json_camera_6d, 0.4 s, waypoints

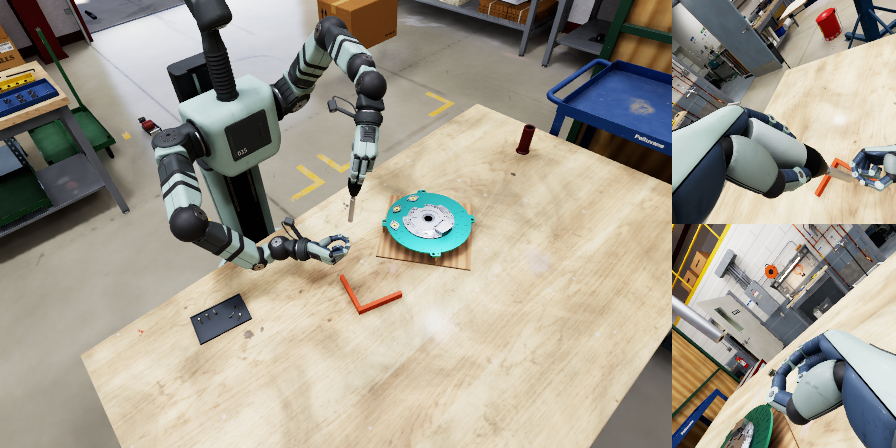R 36 43 1122, 88 -45 13, 42 64 -64, 0, tips 15 34 90, 16 44 92, 5 37 53, -9 36 47. L 48 -115 975, -12 75 65, -2 -65 76, 27, tips 13 -19 104, 20 -59 105, 5 -58 105, -8 -36 47. Base. Camera 983, -7 -69 -72
{"right": {"position": [0.036, 0.043, 1.122], "rotation": [-0.204, -0.625, -0.754, 0.421, 0.639, -0.643], "gripper": 0.000, "thumb": [0.015, 0.034, 0.090], "index": [0.016, 0.044, 0.092], "middle": [0.005, 0.037, 0.053], "ring": [-0.009, 0.036, 0.047]}, "left": {"position": [0.048, -0.115, 0.975], "rotation": [-0.993, -0.075, -0.092, -0.021, -0.652, 0.758], "gripper": 0.027, "thumb": [0.013, -0.019, 0.104], "index": [0.020, -0.059, 0.105], "middle": [0.005, -0.058, 0.105], "ring": [-0.008, -0.036, 0.047]}, "base": [0.000, 0.000, 0.000]}

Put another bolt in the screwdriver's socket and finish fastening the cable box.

{"right": {"position": [0.037, 0.043, 1.122], "rotation": [-0.212, -0.621, -0.755, 0.422, 0.639, -0.643], "gripper": 0.000, "thumb": [0.016, 0.036, 0.089], "index": [0.017, 0.039, 0.088], "middle": [0.005, 0.037, 0.057], "ring": [-0.009, 0.035, 0.050]}, "left": {"position": [0.048, -0.116, 0.975], "rotation": [-0.993, -0.075, -0.092, -0.021, -0.652, 0.758], "gripper": 0.012, "thumb": [0.016, -0.049, 0.093], "index": [0.018, -0.043, 0.100], "middle": [0.005, -0.046, 0.100], "ring": [-0.008, -0.036, 0.047]}, "base": [0.000, 0.000, 0.000]}
